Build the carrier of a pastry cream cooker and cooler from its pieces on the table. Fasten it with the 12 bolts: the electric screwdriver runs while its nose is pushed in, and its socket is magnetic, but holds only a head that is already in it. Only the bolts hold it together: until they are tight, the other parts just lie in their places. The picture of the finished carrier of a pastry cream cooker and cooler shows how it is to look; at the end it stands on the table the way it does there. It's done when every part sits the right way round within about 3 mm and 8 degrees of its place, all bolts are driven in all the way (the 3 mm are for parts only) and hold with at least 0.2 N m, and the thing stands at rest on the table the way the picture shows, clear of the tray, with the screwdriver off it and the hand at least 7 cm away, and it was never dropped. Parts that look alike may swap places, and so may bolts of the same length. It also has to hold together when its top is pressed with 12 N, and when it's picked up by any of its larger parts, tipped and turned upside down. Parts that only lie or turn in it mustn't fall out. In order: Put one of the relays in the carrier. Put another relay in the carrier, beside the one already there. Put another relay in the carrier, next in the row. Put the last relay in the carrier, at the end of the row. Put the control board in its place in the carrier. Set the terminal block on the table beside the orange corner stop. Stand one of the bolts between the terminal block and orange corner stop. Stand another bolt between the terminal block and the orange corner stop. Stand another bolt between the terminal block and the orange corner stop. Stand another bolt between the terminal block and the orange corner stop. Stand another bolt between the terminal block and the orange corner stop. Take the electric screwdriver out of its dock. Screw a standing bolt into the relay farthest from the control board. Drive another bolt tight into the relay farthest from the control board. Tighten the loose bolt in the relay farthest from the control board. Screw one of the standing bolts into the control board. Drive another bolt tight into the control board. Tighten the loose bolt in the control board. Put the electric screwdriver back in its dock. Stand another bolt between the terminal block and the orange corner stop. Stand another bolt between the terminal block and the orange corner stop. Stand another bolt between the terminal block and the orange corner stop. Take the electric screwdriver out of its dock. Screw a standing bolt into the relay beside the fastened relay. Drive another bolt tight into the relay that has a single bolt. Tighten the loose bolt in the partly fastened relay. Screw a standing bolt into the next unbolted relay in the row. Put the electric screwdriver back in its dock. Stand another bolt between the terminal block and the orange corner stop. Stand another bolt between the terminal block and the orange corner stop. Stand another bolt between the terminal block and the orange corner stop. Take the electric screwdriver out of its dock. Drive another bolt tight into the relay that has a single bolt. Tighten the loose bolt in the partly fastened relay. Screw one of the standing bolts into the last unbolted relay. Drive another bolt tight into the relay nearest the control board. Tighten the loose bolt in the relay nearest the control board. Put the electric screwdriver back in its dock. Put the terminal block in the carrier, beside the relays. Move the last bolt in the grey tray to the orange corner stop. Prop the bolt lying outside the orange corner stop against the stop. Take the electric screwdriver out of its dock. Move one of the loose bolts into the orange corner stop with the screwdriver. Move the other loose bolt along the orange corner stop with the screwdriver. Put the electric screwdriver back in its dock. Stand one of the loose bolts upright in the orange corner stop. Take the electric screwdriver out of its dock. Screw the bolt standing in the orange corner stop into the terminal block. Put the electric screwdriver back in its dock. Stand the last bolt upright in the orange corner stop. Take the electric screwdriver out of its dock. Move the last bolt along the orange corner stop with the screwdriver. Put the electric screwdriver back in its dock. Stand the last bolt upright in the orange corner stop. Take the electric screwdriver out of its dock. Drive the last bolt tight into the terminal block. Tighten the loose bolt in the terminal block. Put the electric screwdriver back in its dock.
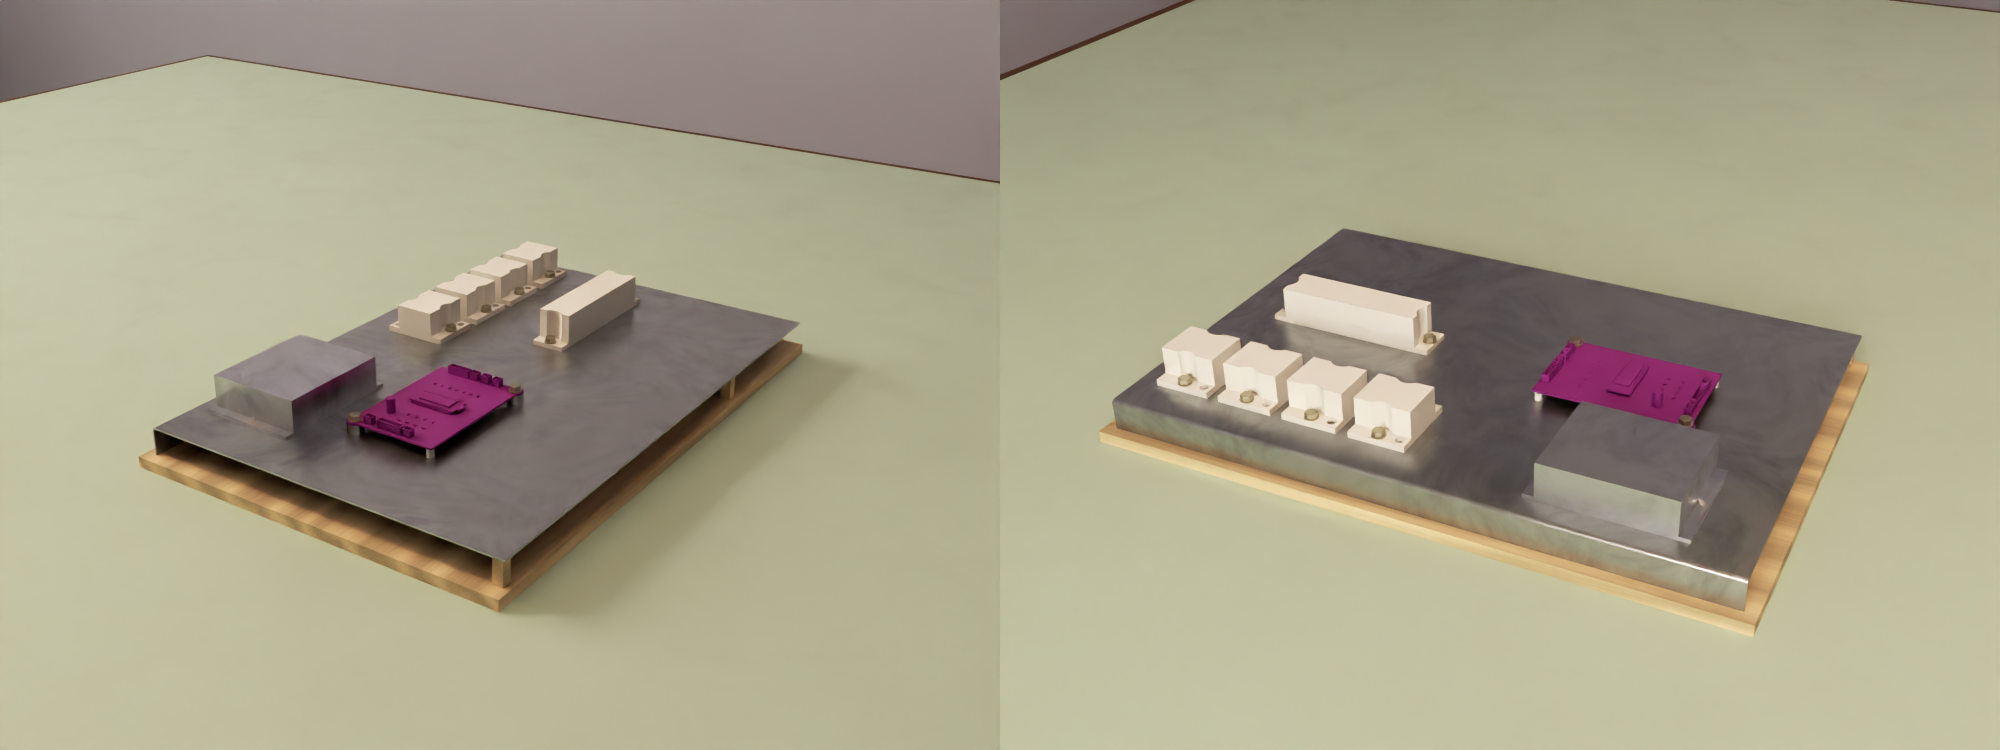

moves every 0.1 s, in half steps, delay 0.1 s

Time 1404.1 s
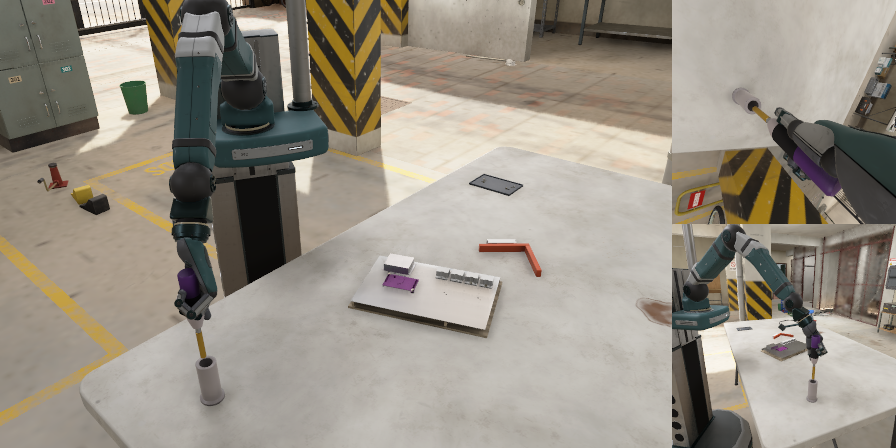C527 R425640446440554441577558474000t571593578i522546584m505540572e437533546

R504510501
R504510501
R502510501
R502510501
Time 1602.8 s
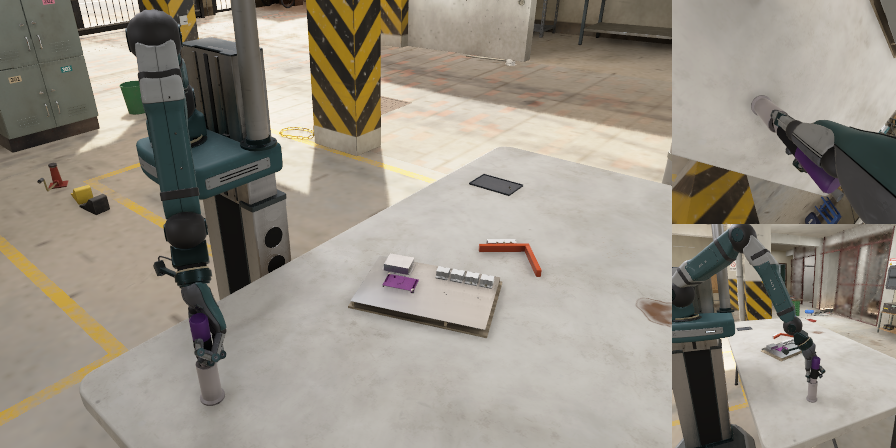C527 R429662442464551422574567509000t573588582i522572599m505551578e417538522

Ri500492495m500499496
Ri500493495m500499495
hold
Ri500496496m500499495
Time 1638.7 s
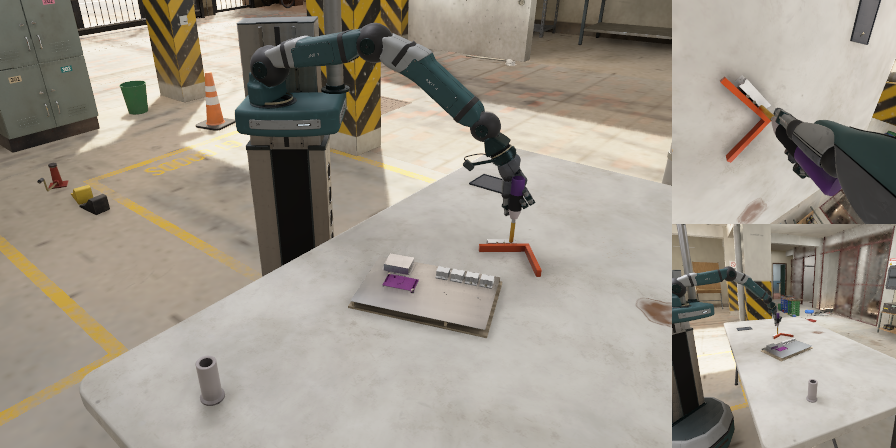C527 R618659572532551420547565560000t572592579i522554586m505543573e524565631

R496500500
R494502500
R496502498500500500500
hold
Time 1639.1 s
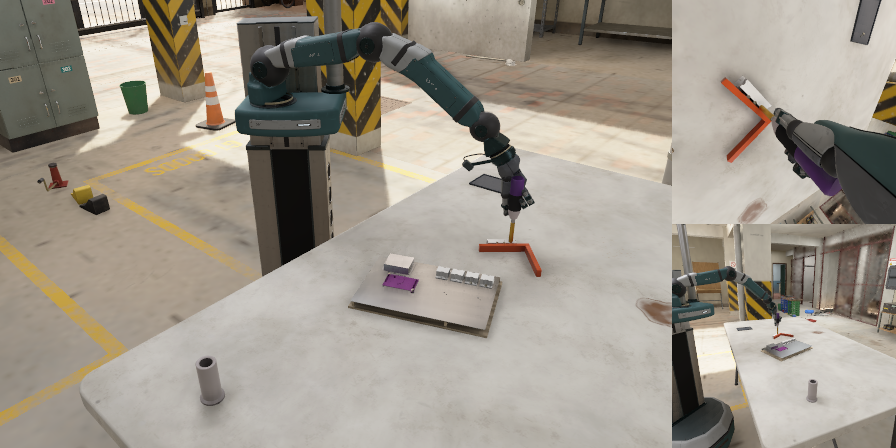C527 R617659572532551420548565560000t572592579i522554586m505543573e524565630

R504502498
R508502498
R506502496
hold
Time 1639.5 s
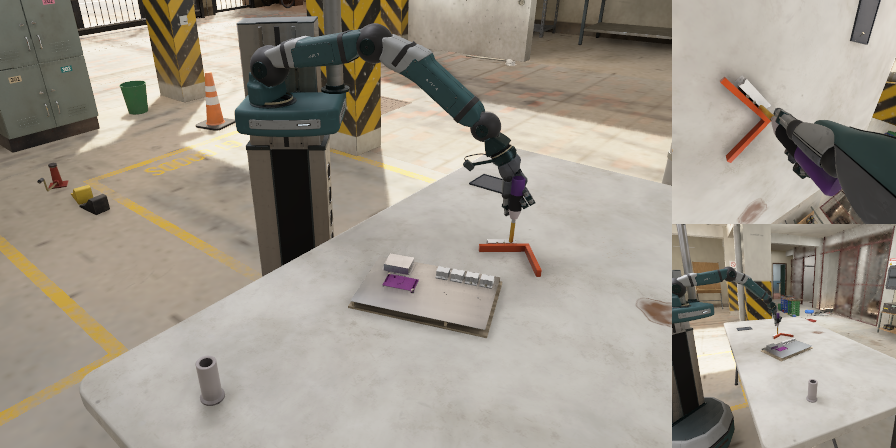C527 R618660572531551420547565560000t572592579i522553586m505543573e524566630

R496500498
R490500498
hold
hold
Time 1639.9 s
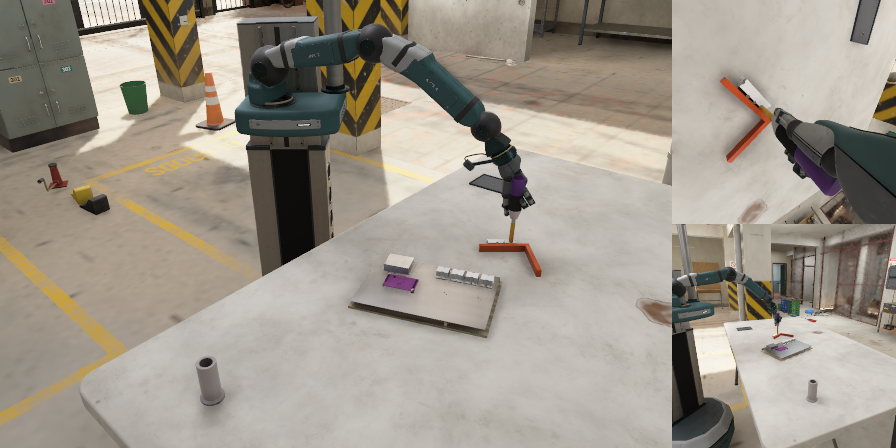C527 R618659571531551420547565560000t572592579i522553586m505543573e524565630

R504502496
R508502496
hold
R500500496
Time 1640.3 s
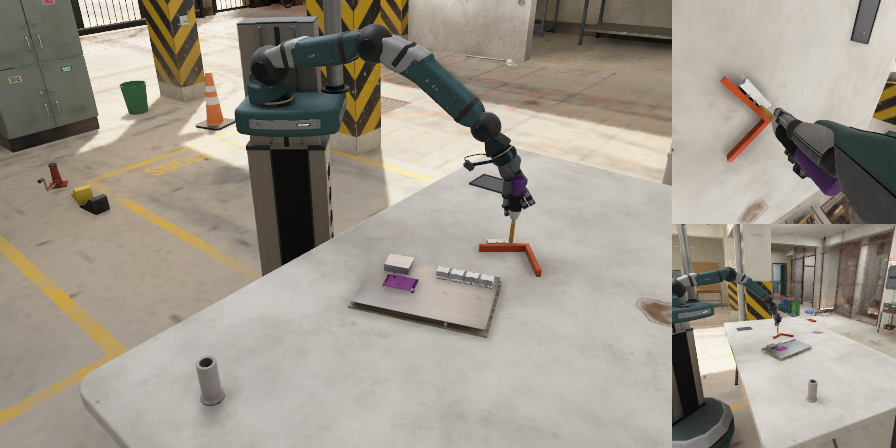C527 R618660571531551420547565560000t572592579i522553586m505543573e524567630

R496500496
R492500496
R492500496
R496500496
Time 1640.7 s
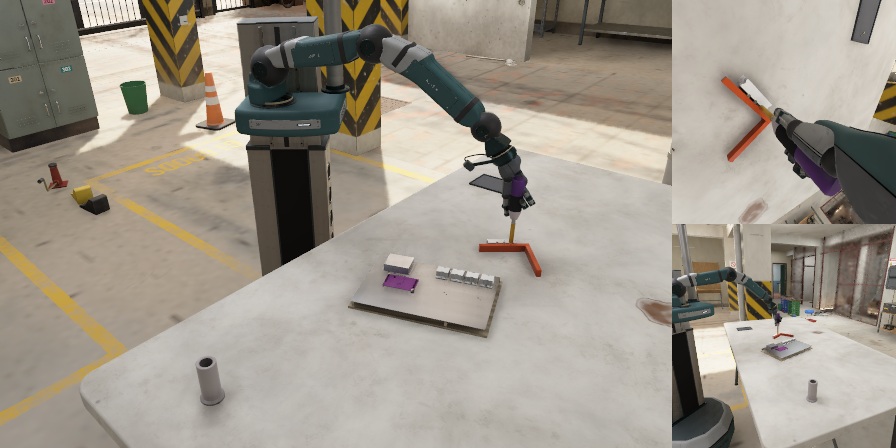C527 R618660571531551420547565560000t571592579i522553586m505543573e524566630

R502500496500500500500
R506500496
hold
hold
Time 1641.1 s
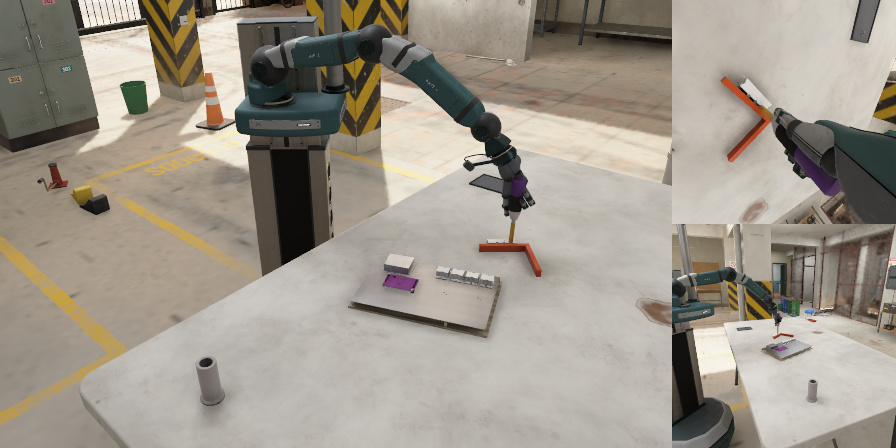C527 R618660571531551420548564560000t572592578i522553586m505543573e524567630

R496500496
R494500496
hold
R498500494
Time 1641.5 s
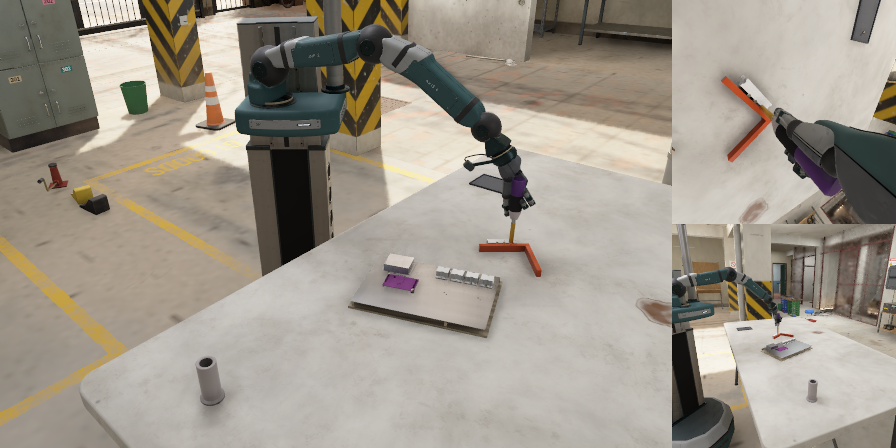C527 R618660571531551420548565560000t572592578i522553586m505543573e524566630

R500500492
hold
R498500492
hold
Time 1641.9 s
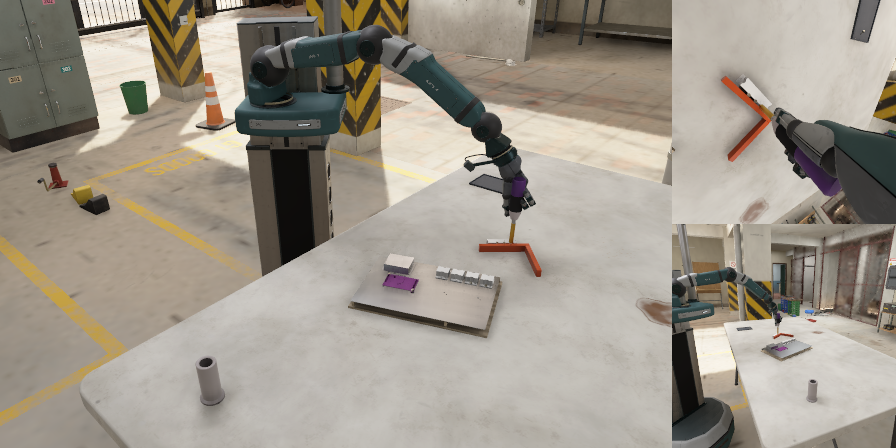C527 R618660570531551420548564560000t572592578i522553586m505543573e524567630

hold
hold
hold
hold
hold
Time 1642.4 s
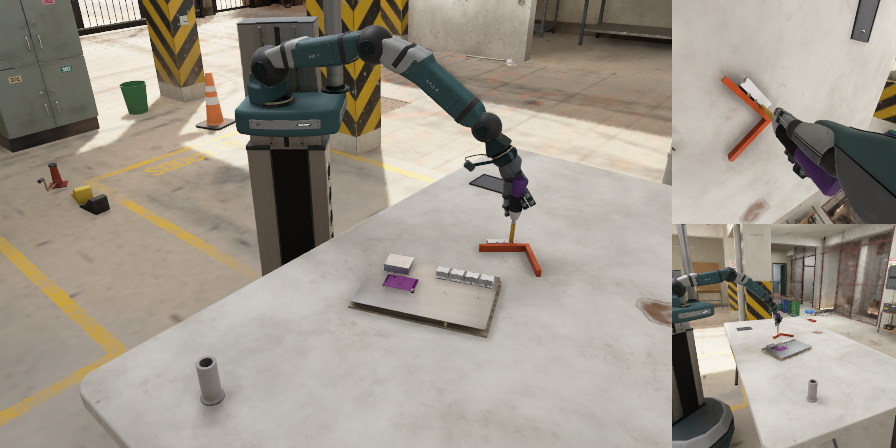C527 R618660570531552420548564560000t572592578i522553586m505543573e524567630

hold
hold
hold
hold
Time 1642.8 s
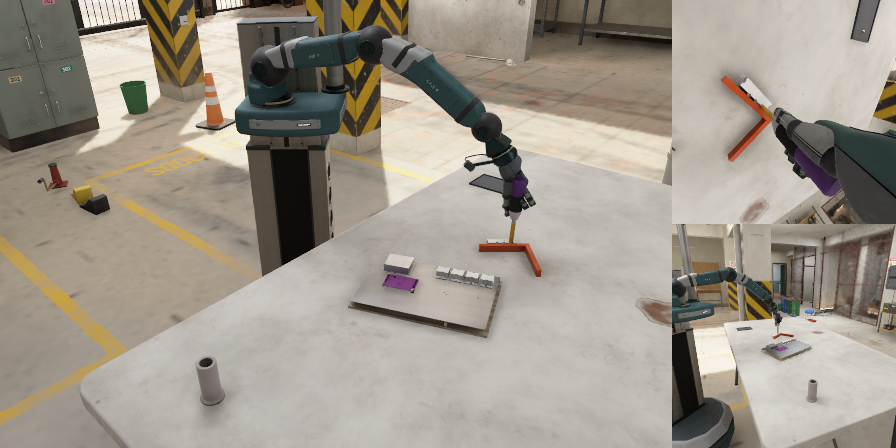C527 R618660570531552420548564560000t572592578i522553586m505543573e524567630

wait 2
R498500494
R498502496
R498502498
R498506498
R498508496
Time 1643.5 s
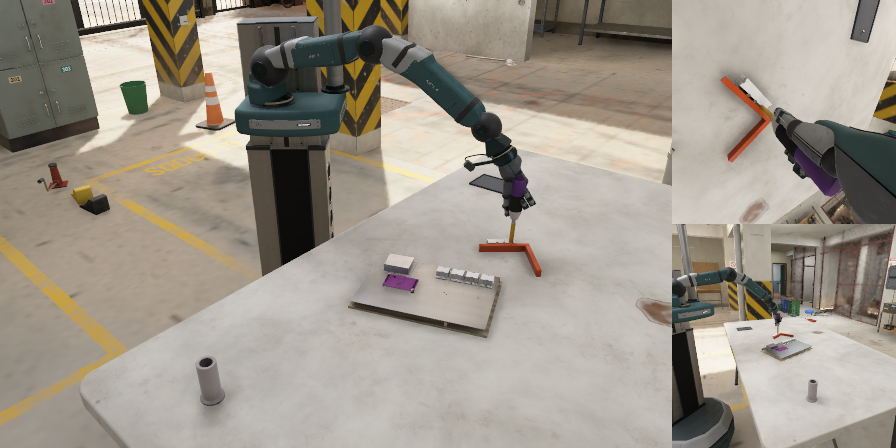C527 R618660571531551420548564560000t572592578i522553586m505543573e524567630

R498508496m500501494
R498510496
hold
hold
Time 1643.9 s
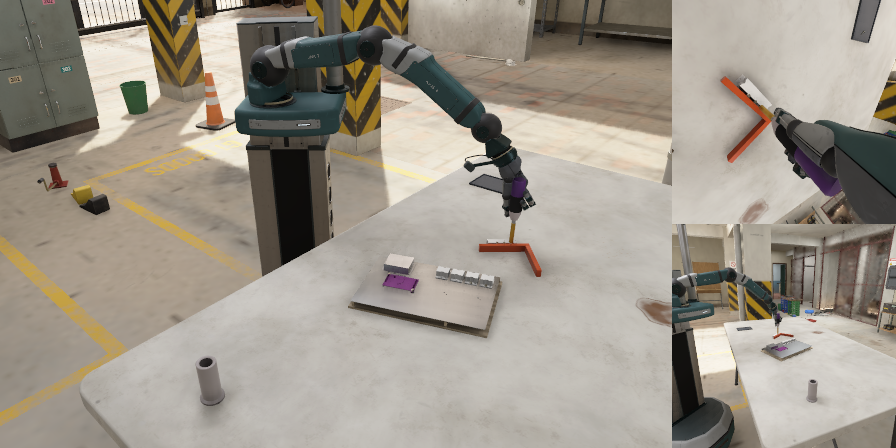C527 R618660571531551420548564560000t572592578i522553586m505543573e524567630

R496502496
R496498498
R496496498
R496492498
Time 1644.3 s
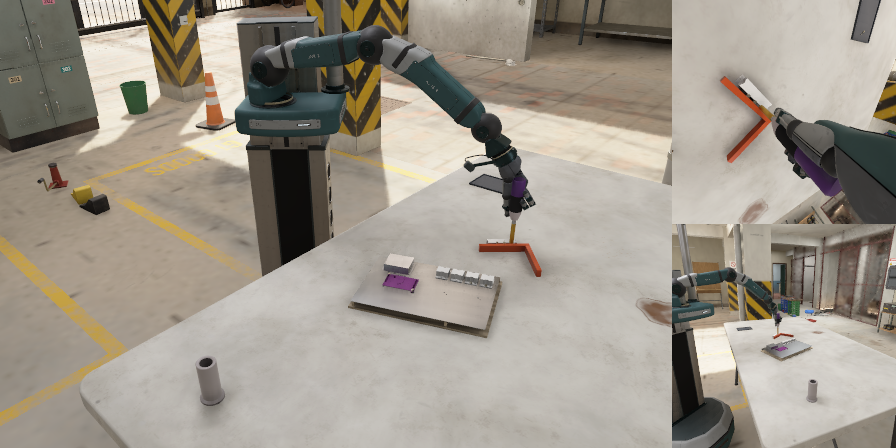C527 R618660571531551420548564560000t571592578i522553586m505543573e524566630

R498490500
R500488500
R500490502
R500488502
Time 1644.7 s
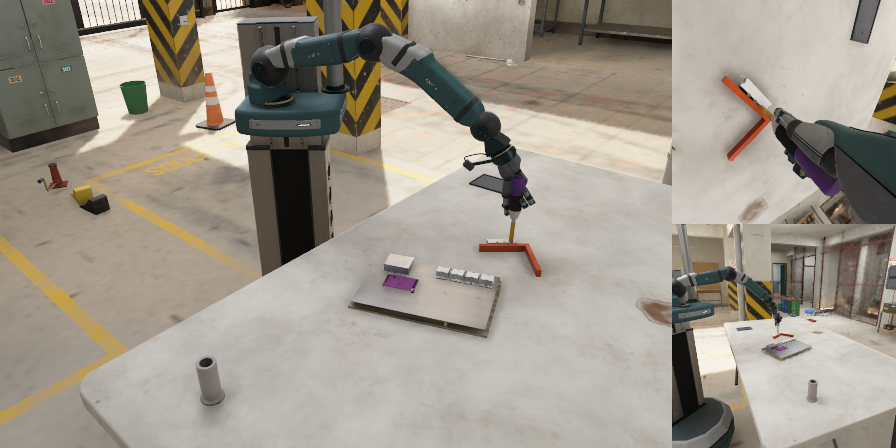C527 R618659571532551420548565560000t572592578i522553586m505543573e523565630

R500484504
R498482506
R492480518500498500500
R485482526
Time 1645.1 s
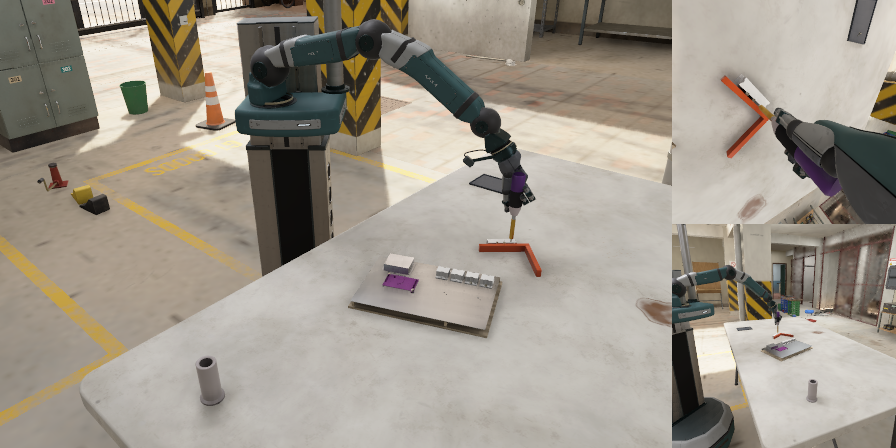C527 R617656571532551420548565560000t572592578i522553586m505543573e523561631

R488492520
R496502510
R500506504502500502500
R502502502
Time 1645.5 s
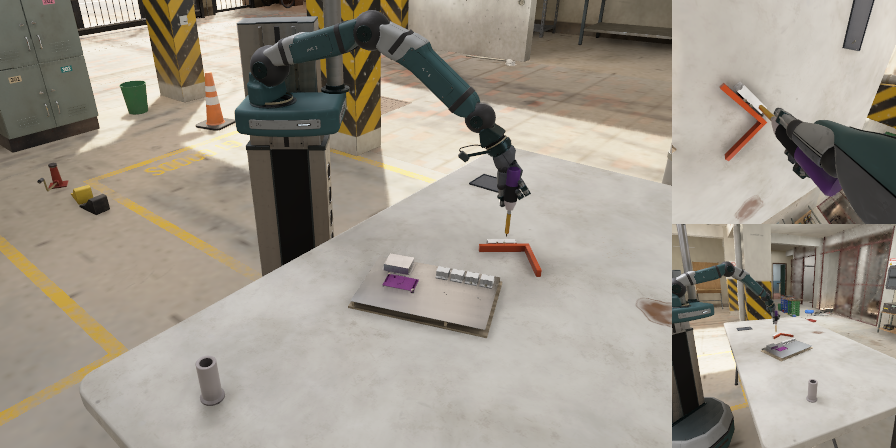C527 R615654575533550420547565560000t572592578i522553586m505543573e522558632

hold
hold
hold
hold
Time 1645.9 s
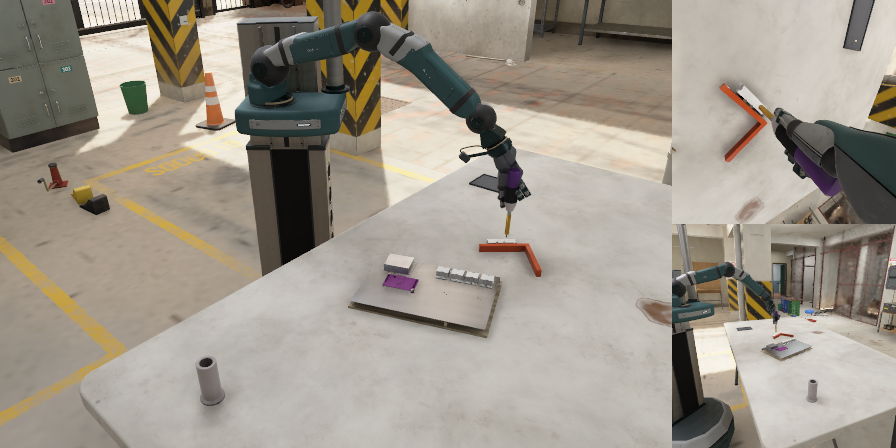C527 R616655575532551420547565560000t572592578i522553586m505543573e522559632

hold
hold
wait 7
R502500502
R506504502
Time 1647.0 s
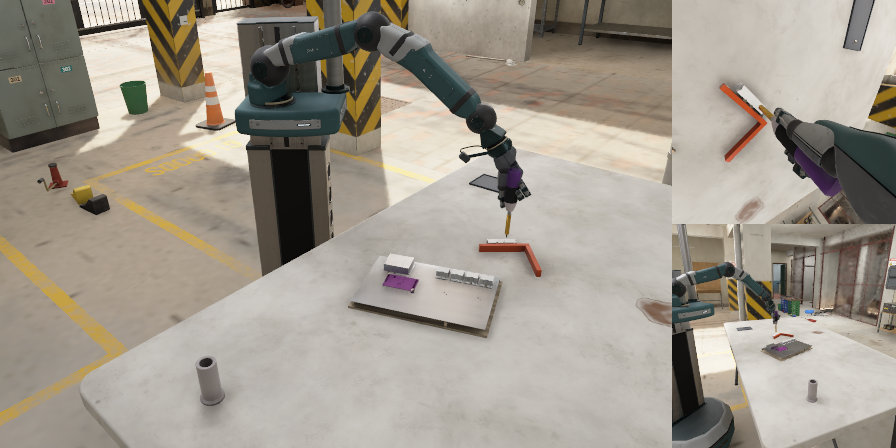C527 R616655575532551420547565560000t572592578i522553586m505543573e522559632

R508506502
R506504502
hold
hold
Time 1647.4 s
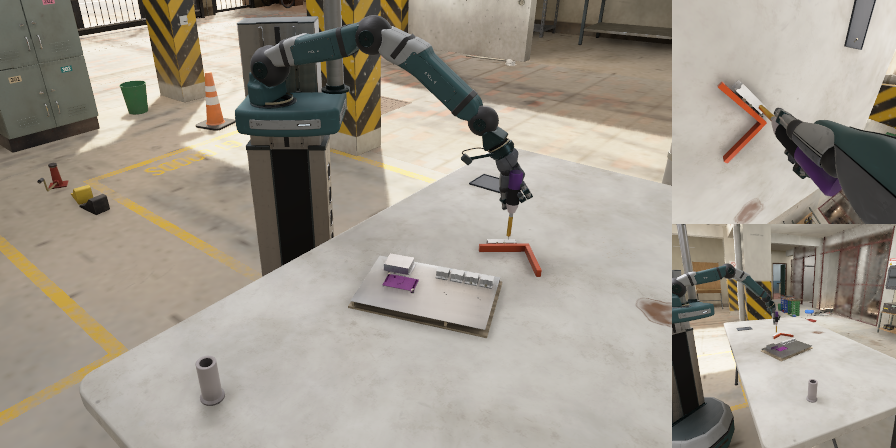C527 R617656574532551420547565560000t572592578i522553586m505543573e523561632

hold
hold
hold
hold
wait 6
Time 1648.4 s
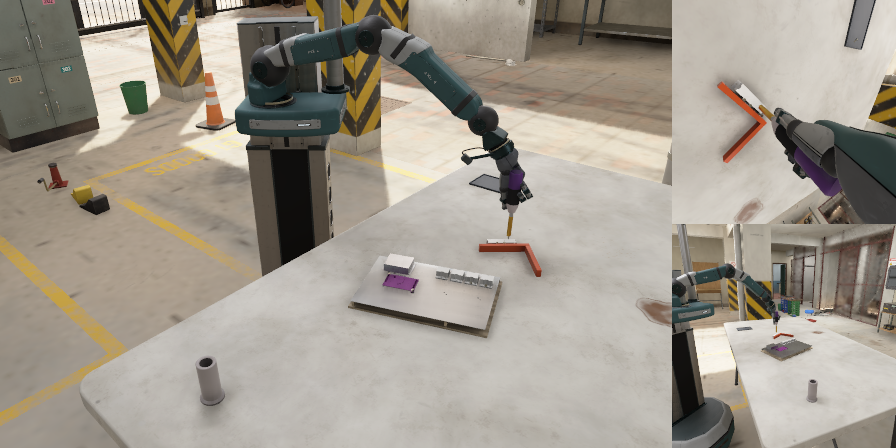C527 R617656574533551420547565560000t572592578i522553586m505543573e523561632

hold
hold
hold
hold
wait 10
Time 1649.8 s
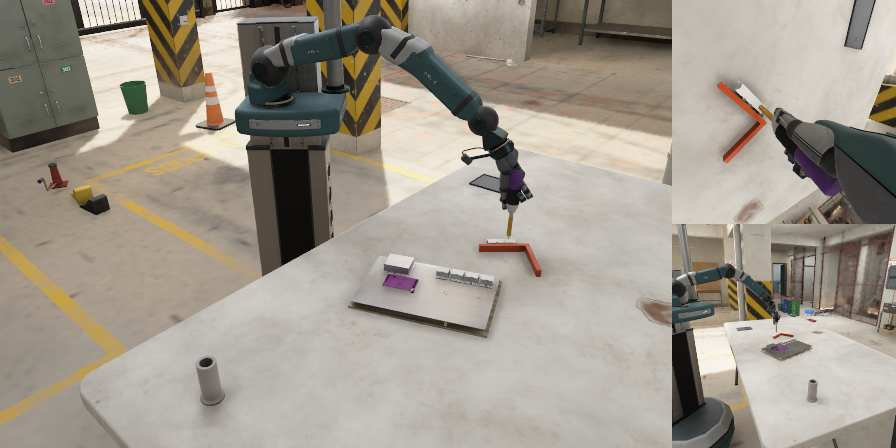C527 R617656574533551420547565560000t572592578i522553586m505543573e523561632

hold
hold
hold
hold
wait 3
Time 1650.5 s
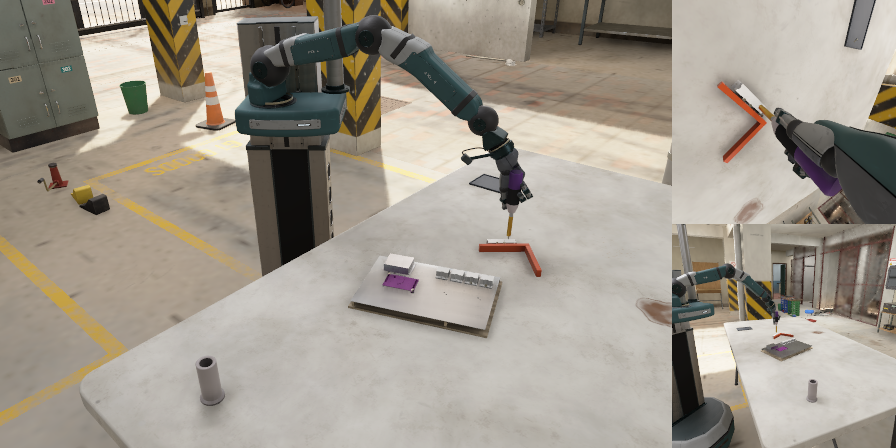C527 R617656574533551420547565560000t572592578i522553586m505543573e523561632

hold
hold
hold
hold
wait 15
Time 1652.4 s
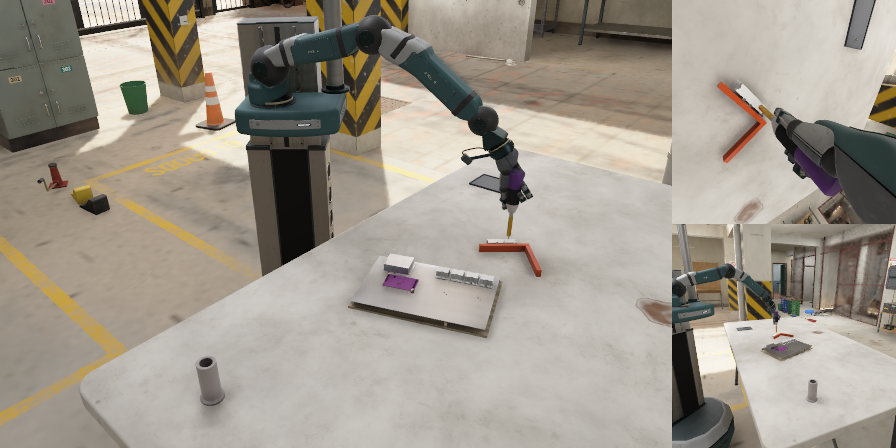C527 R617656574533551420547565560000t572592578i522553586m505543573e523561632

hold
R494486494
R484470480500504500500
R467460459500508500500
R449458441502512500500
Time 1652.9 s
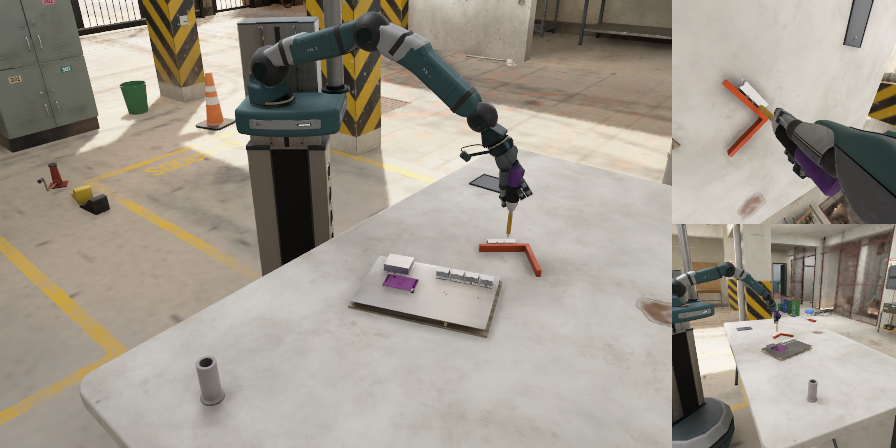C527 R613651569530550419549565559000t572592578i522553586m505543573e521557630

R440468431502514500500
R432484426502516500500
R426496424502516500500
R426500424500516500500
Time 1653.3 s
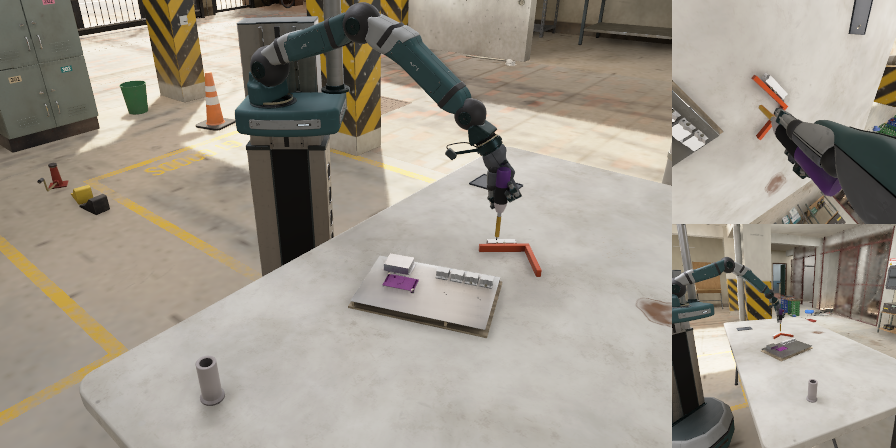C527 R599647554521551416555564553000t572592578i522553586m505543573e514551624

R428500424500516500500
R426498422502516502500
R424494424502516500500
R424494428500516500500
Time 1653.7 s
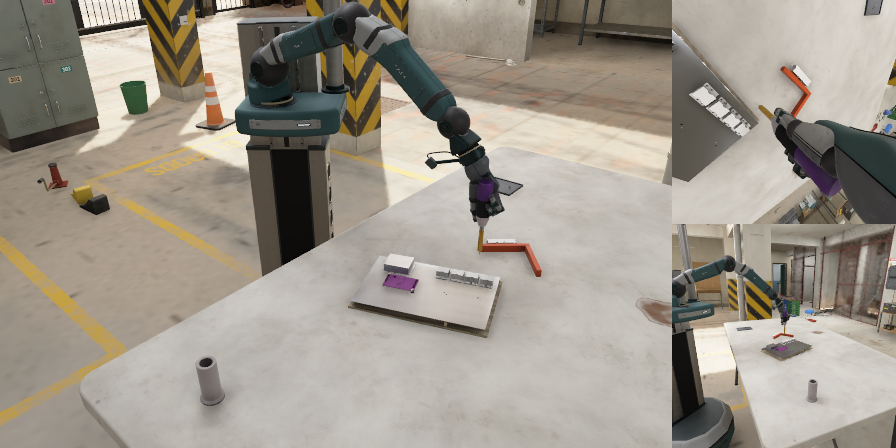C527 R585647539512551415560565547000t572592578i522553586m505543573e510551618

R427498436500514500500
R435508448500514500500
R457516467
R480524488502504500500
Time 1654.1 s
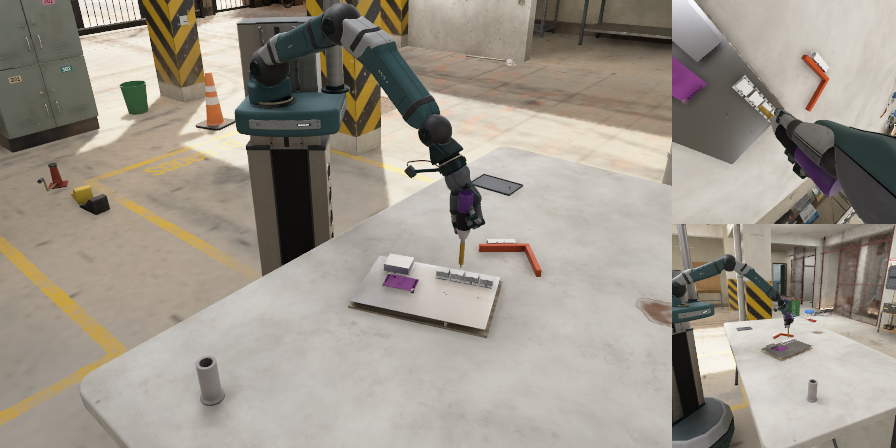C527 R570648526503550414565565540000t572592578i522553586m505543573e503550612

R494520498i500497495
R498508502
hold
hold
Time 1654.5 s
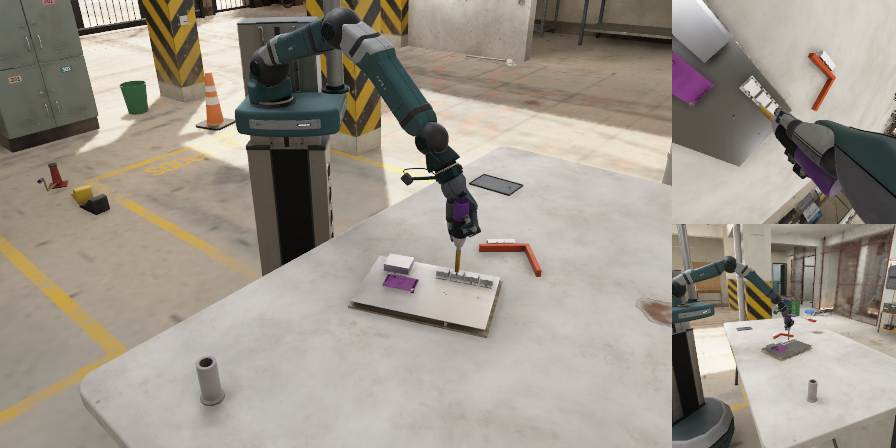C527 R568652525502551414565565539000t572592578i522553586m505543573e503552611

hold
hold
hold
hold
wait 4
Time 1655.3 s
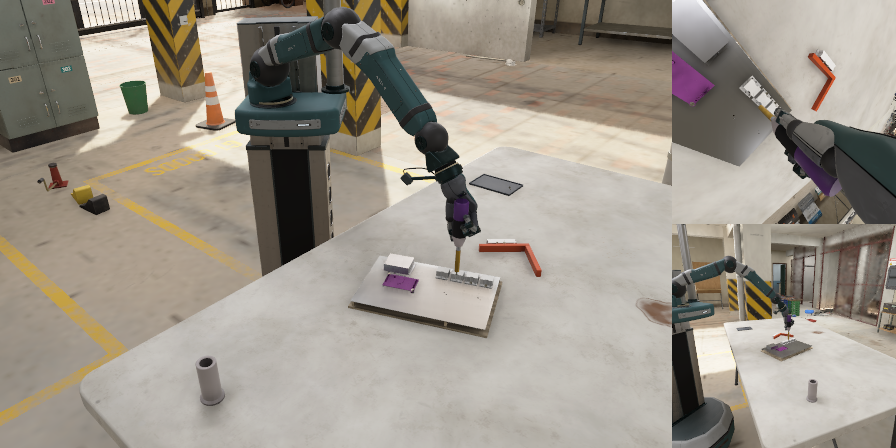C527 R568652525502551414565565539000t572592578i522553586m505543573e503552611

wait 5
R500500502
R500502502
R500506502
R500508502
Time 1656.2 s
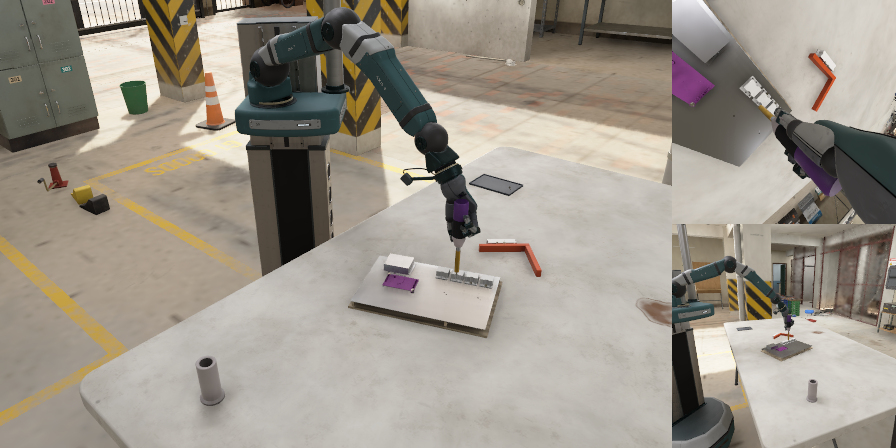C527 R568652525502551414565565539000t572592578i522553586m505543573e503553610

R500508502
R502506502
R502506504
R500504504
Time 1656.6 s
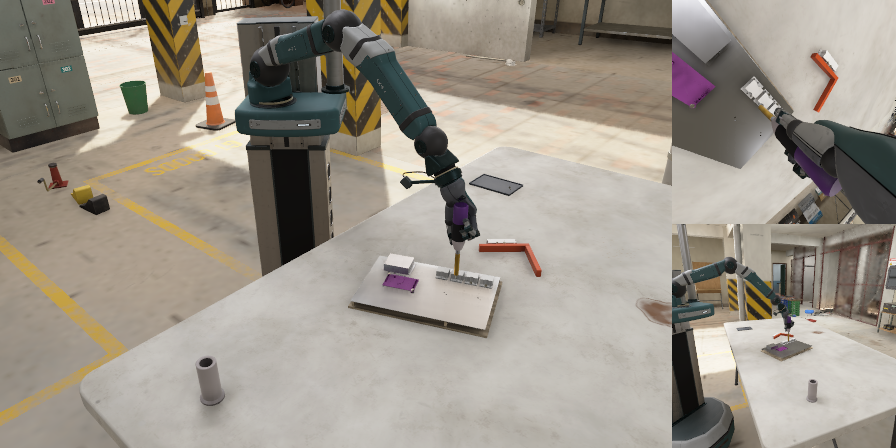C527 R568654525502551414565565539000t572592578i522553586m505543573e503554610

R500502502
hold
hold
hold
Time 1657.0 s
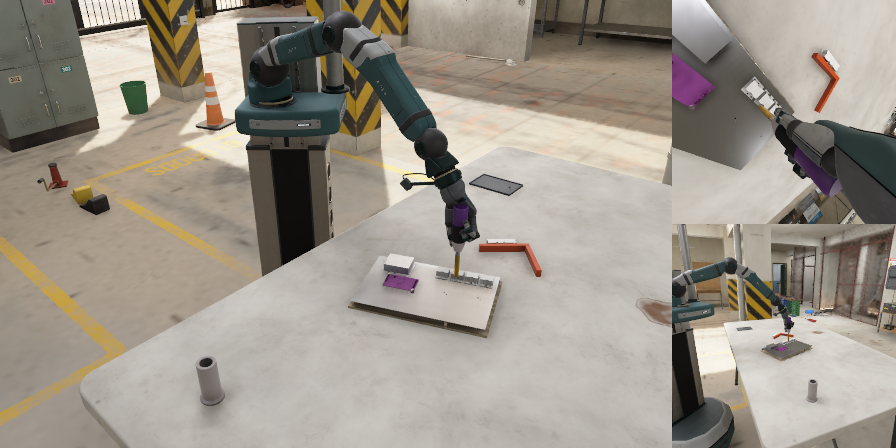C527 R568655525502551414565565539000t572592578i522553586m505543573e504554610

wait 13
R502500504
R502500506
hold
R502500502
hold
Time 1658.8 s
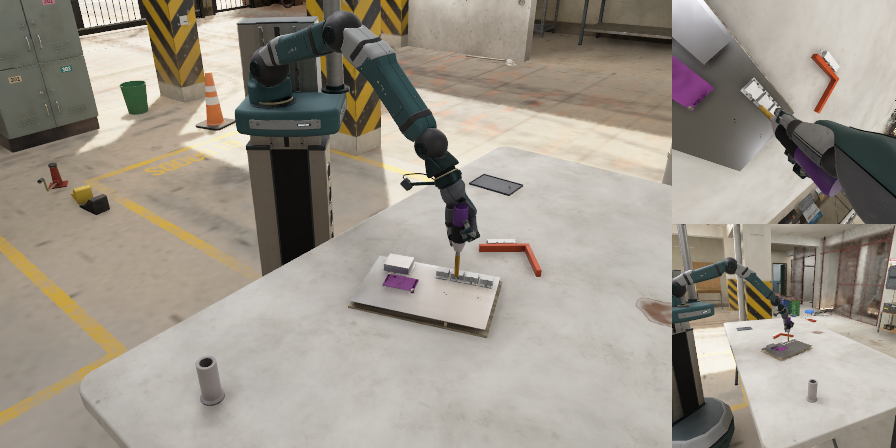C527 R568656526502551414565564540000t572592578i522553586m505543573e504555610

R500500502
R500500502
hold
R502500502
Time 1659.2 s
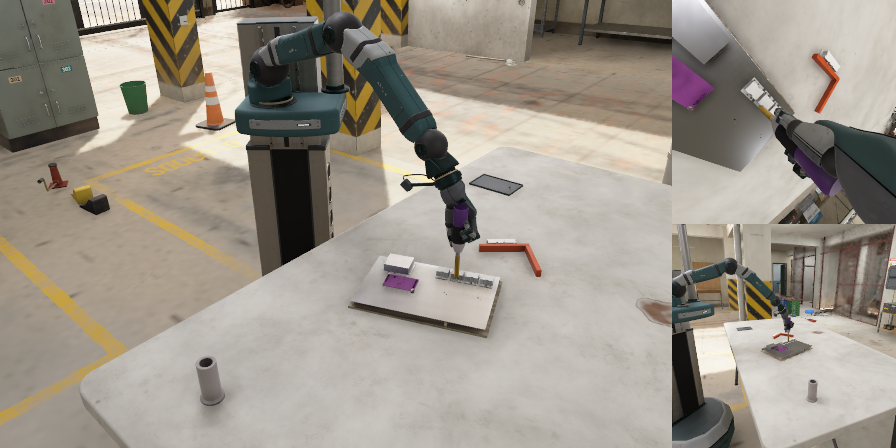C527 R568656526502551414565565540000t572592578i522553586m505543573e504555610

R502500502
R500500502
R500500502
hold
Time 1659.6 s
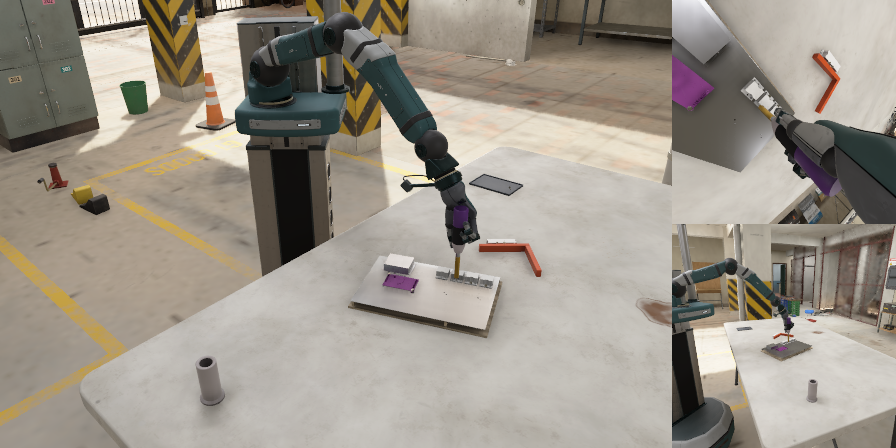C527 R568657526502551414565565540000t572592578i522553586m505543573e504555610

hold
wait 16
R500500502
hold
hold
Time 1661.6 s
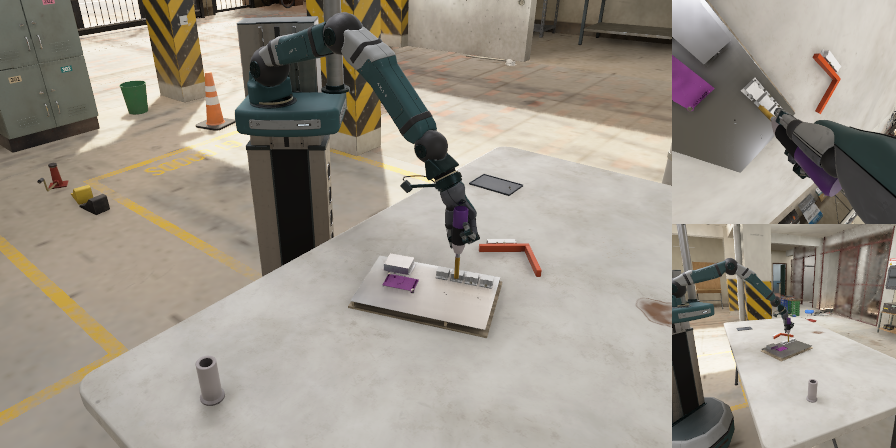C527 R568657526502551414565565540000t572592578i522553586m505543573e504555610

hold
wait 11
R500500502
hold
R500500502
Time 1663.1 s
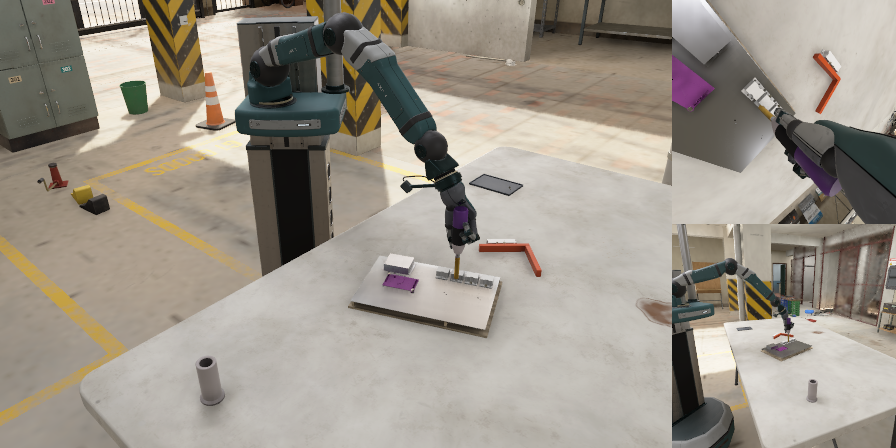C527 R568657526502551414565565540000t572592578i522553586m505543573e504555610

R502500502
hold
R500500502
R500500502
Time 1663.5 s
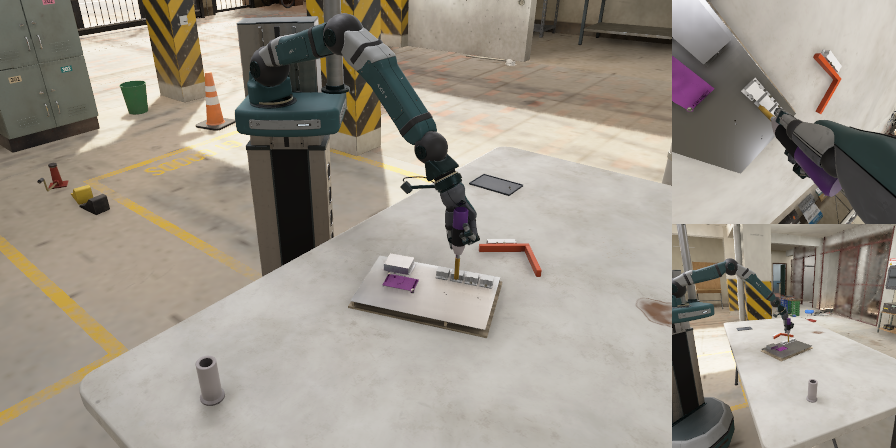C527 R568657526502551414565564540000t572592578i522553586m505543573e504556610

R500500500
hold
R500502500
hold
R498504500
hold
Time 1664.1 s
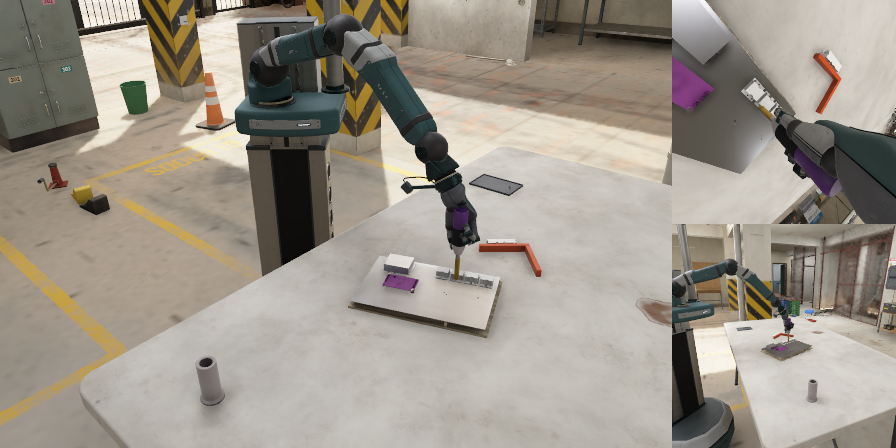C527 R568658526502551414565564540000t572592578i522552586m505543572e504556610

hold
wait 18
R498504500
R498508500
R498510500
